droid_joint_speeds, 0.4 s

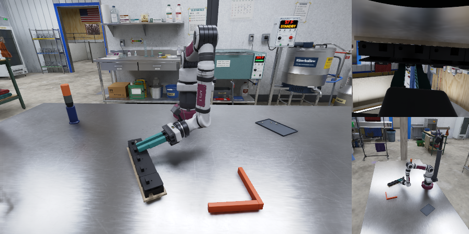R joints -9 66 119 -136 93 -22, 397 -162 807, 44 -87 -22, 89 45 2, 15. Camera 896 -5 1137, -91 -7 -40, -7 100 -1

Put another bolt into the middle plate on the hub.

[-0.10, -0.17, 0.07, 0.21, -0.09, -0.01, 0.76]
